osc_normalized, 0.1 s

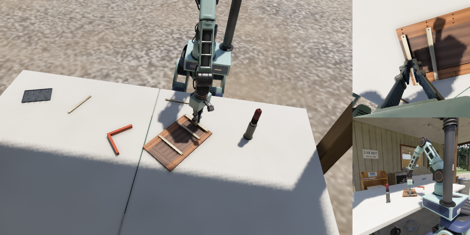R 455 11 37, 0 -1 -100, 82 -57 0, 10. Base. Camera 1334 -17 1035, -66 -6 -75, -15 99 5

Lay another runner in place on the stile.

[-0.001, -0.001, -0.007, 0.000, 0.000, 0.000, 1.00, 0.000, 0.000, 0.000]
